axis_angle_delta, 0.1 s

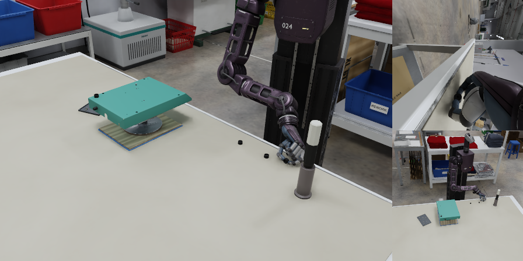R 405 104 3, 72 -19 -67, 26 97 0, 4, tips 15 27 90, 15 52 92, 5 36 57, -9 35 51, -18 34 46. Base. Camera 1391 361 705, -74 -43 -51, -51 86 1

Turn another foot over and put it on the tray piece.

position: 0.0 0.0 0.0; gripper: 0.1; thumb: 0.0 0.2 0.0; index: 0.0 -0.2 -0.1; middle: 0.0 0.0 0.0; ring: 0.0 0.0 0.0; little: 0.0 0.0 0.0
base: 0.0 0.0 0.0
